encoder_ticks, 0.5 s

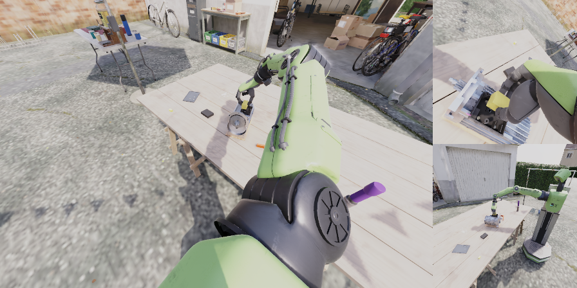R joints -56 112 42 57 93, 436 -662 204, -7 -8 -99, 93 35 -9, 22, tips 15 29 124, 24 65 125, 6 66 125, -10 42 56. Torso joints 667. Base. Head -48 50. Camera 102 -58 658, 43 -48 -77, -74 -67 0
1413,3324,2523,2698,3108,22,15,29,124,24,65,125,6,66,125,-10,42,56,667,0,0,2048,1502,2616

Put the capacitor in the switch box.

1415,3326,2516,2707,3109,7,16,36,122,23,62,124,5,62,123,-10,42,56,646,0,0,2048,1503,2616
